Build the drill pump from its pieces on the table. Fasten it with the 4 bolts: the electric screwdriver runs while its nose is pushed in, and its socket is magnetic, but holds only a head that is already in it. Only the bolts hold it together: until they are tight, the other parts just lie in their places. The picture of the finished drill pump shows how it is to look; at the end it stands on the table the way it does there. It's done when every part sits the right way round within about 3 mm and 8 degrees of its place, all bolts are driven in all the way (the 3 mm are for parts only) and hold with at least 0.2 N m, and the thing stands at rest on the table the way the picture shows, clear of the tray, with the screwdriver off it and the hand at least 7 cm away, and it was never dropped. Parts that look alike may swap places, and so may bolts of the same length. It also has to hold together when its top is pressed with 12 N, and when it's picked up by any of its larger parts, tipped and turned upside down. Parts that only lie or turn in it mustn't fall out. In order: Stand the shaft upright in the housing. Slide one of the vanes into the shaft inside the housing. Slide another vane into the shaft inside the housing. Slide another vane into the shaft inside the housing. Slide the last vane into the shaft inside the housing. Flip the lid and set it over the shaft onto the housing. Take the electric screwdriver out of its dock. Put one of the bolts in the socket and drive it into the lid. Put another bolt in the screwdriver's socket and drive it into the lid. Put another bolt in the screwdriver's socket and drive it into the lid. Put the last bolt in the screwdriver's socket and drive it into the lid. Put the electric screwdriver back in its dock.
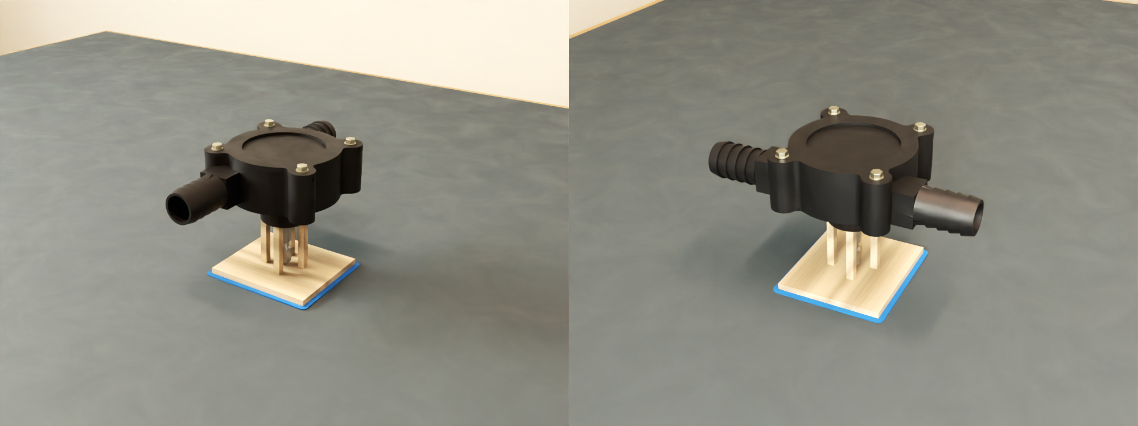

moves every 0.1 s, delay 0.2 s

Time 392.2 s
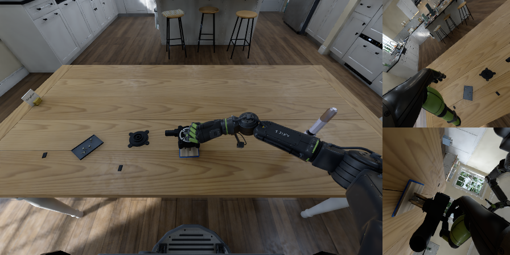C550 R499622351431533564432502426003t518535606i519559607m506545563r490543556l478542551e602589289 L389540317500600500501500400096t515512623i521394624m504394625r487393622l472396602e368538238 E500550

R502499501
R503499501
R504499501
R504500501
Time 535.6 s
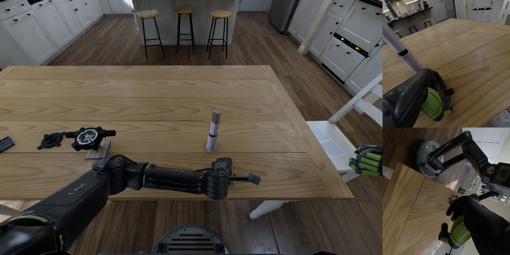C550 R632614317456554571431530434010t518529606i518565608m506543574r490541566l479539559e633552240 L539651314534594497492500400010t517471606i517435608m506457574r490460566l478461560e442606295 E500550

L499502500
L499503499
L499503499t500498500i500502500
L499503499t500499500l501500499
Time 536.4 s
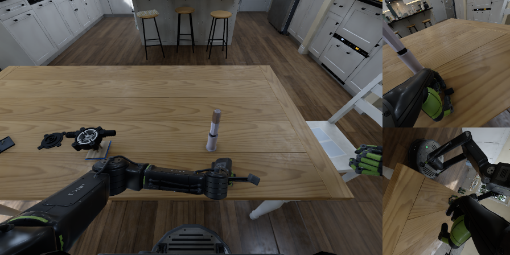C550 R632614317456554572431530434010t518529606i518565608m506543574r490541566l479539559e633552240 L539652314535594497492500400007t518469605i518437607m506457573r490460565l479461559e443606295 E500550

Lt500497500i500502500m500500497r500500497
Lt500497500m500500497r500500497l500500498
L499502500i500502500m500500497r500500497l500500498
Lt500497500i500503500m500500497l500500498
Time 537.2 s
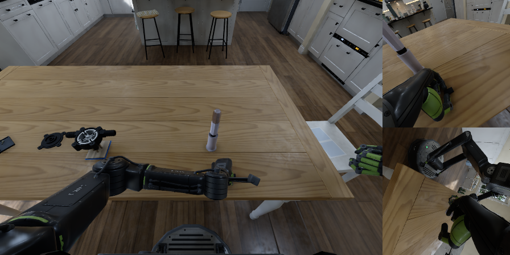C550 R632614317456554572431530434010t518529606i518565608m506543574r490541566l479539559e633552240 L539652314535594497492500400002t518466605i518440607m506457565r490460558l479460553e443606295 E500550

Lm500499499
Lr499499499l500499499
Lr499499499
Lt499496499
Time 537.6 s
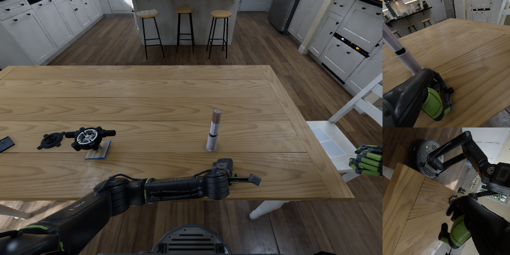C550 R632614317456554571431530434010t518529606i518565608m506543574r490541566l479539559e633552240 L539652314535594497492500400003t518466605i519441607m506455563r490459557l478459552e444618281 E500550

Lr500498499
hold
hold
hold
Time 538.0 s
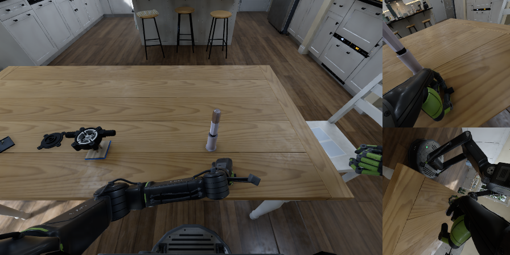C550 R632614317456554572431530434010t518529606i518565608m506543574r490541566l479539559e633552240 L539652314535594498492500400003t518466606i519441607m506455563r490457556l478458551e444618281 E500550

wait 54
Li500504498
hold
hold
hold
hold
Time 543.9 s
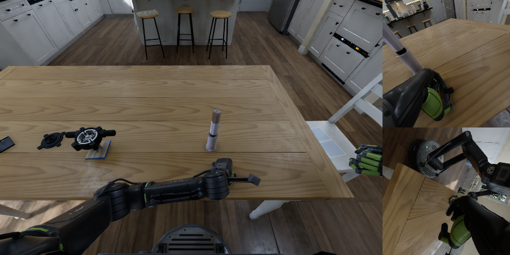C550 R632613317456554572431530434010t518529606i518565608m506543574r490541566l479539559e633552240 L539652314535594498492500400003t518466606i518441607m506455563r490457556l478458551e444618281 E500550

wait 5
L497501500
L497493500
L497483500501501500500
L495472500503504500500
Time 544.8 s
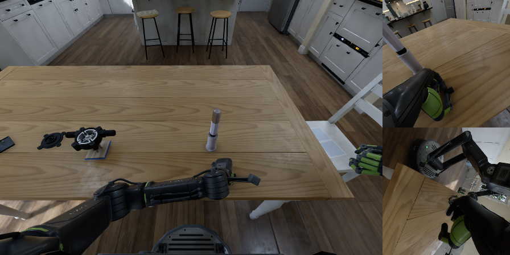C550 R632614317456554572431530434010t518529606i518565608m506543574r490541566l479539559e633552240 L538651314534594497492500400003t518466606i518441607m506455563r490457556l478458551e443618281 E500550

L490467499505507500500
L480465500508510500500e476488514
L470466502511513500500
L464472503512514500500
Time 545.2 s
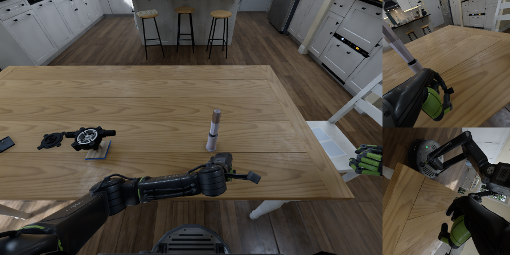C550 R632614317456554572431530434010t518529606i518565608m506543574r490541566l479539559e633552240 L534638314534594501482508402003t517466606i518441607m506455563r490457556l478458551e438614285 E500550

L463479504512514501500
L462482505513513502500e451478502
L462482505513513502500
L462485505513513502500
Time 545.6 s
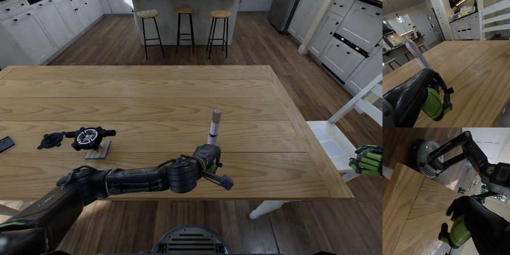C550 R632613317456554572431530434010t518529606i518565608m506543574r490541566l479539559e634552240 L518628316533593513462526411003t517466606i518441607m506455563r490457556l478458551e417606287 E500550

L461488505513513502500
L461489505513513503500
L462490506513513503500t501495498
L462490507513513504500e459465480
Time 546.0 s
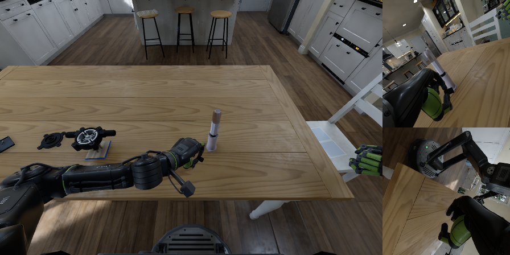C550 R632614317456554571431530434010t518529606i518565608m506543574r490541566l479539559e634552240 L502622319533591525445540427003t517466606i518441607m506455563r490457556l478458551e395595282 E500550

L462490507513512504500
L463490507514512504500
L465490506514512504500
L466490507514512504500
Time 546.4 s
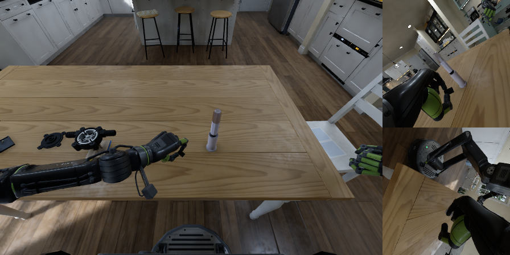C550 R632614317456554571431530434010t518529606i518565608m506543574r490541566l479539559e634553240 L486618323533587537430549448002t518466606i518441607m506455563r490457556l478458551e379580271 E500550

L467490507513512504500
L466490506513512505500
L465490506514512505500
L465490507514512505500
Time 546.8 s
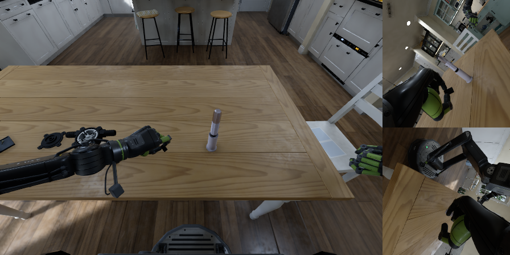C550 R632614317456554572431530434010t518529606i518565608m506543574r490541566l479539559e634553240 L471613326534581548419551472002t518466606i518441607m506455563r490457556l478458551e371567262 E500550

L463490509514511505500
L463491509514511505500
L464492509513512505500i501504499
L464493508513512506500
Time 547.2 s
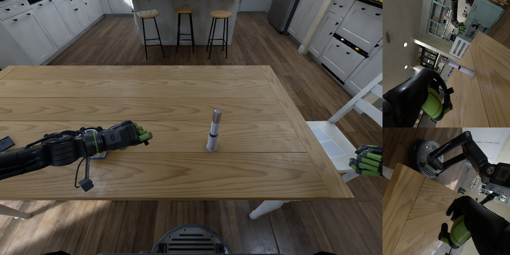C550 R632614317456554572431530434010t518529606i518565608m506543574r490541566l479539559e634553240 L456609330538572559412548498002t518466606i518441607m506455563r490457556l478458551e368555254 E500550

L463493507513511506500
L464493507513511505500
L465493508514512505500
L463494508514512506500i500504498
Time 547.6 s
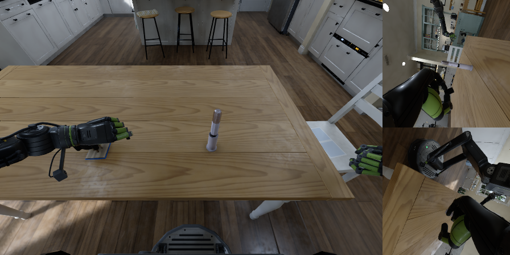C550 R632614317456554572431530434010t518529606i518565608m506543574r490541566l479539559e634553241 L441605334543562565410538522002t518465606i519441608m506455563r490457556l478458551e367554249 E500550

L462495508513511506500
L459495509514511505500
L458495509514511504500
L458497509514512504500
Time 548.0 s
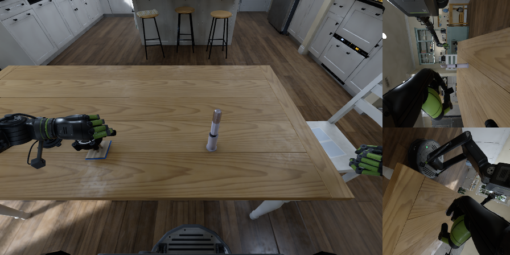C550 R632614317456554572431530434010t518529606i518565608m506543574r490541566l479539559e634553240 L424603337550552570413523544002t518465606i518441608m506455563r490457556l478458551e367554249 E500550

L458501510514512505500
L460507509514511504500
L465515506513510502500
L478523504510507501500
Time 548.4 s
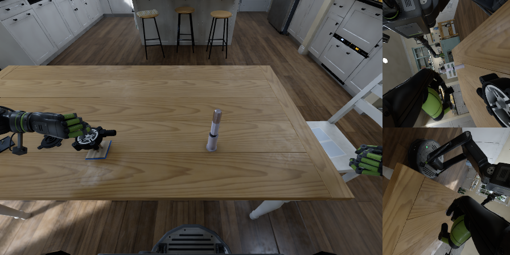C550 R632613317456554572431530434010t518529606i518565608m506543574r490541566l479539559e634553240 L406603341559541570422507562002t518465606i518441608m506455563r490457556l478458551e368555257 E500550

L490529502506504500500
L497527501503502500500
L499521500
L500512500
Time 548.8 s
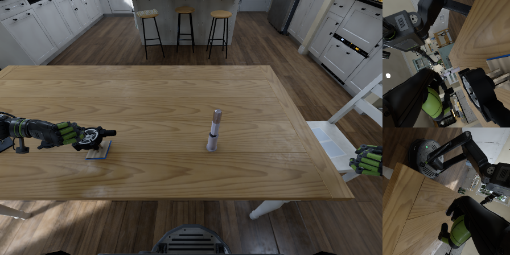C550 R632613317456554571431530434010t518529606i518565608m506543574r490541566l479539559e634553240 L400614342564534569427500568002t518465606i518441608m506455563r490457556l478458551e372560265 E500550

hold
hold
hold
hold
hold
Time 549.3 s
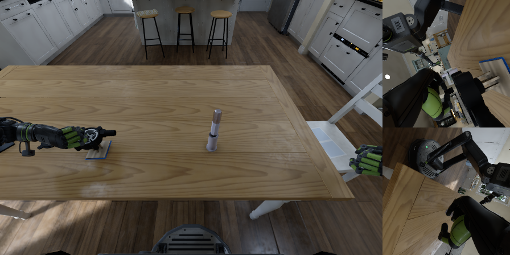C550 R632613317456554571431530434010t518529606i518565608m506543574r490541566l479539559e634553240 L400617342564534569427500568002t518465606i518441608m506455563r490457556l478458551e372561267 E500550

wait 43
L499501499501500500500
L498504500502501500500
L497506500503501500500
L498506500502501500500
L499505499
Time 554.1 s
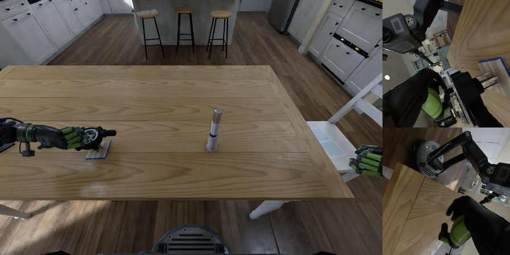C550 R632613317456554571431530434010t518529606i518565608m506543574r490541566l479539559e634553240 L399618342565532569428498569002t518465606i518441608m506455563r490457556l478458551e373562268 E500550

L500505499
L500505499
L500504499
hold
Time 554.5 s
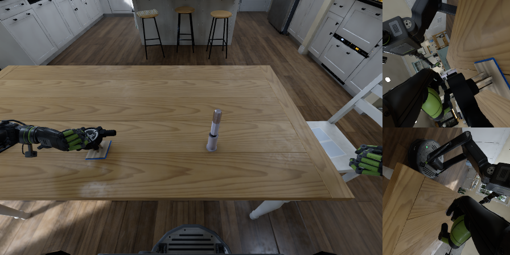C550 R632613317456554571431530434010t518529606i518565608m506543574r490541566l479539559e634553240 L399621342565532569428497569002t518465606i518441608m506455563r490457556l478458551e374564269 E500550

L500500499
L501499498
L502499498
L502499498t500496498
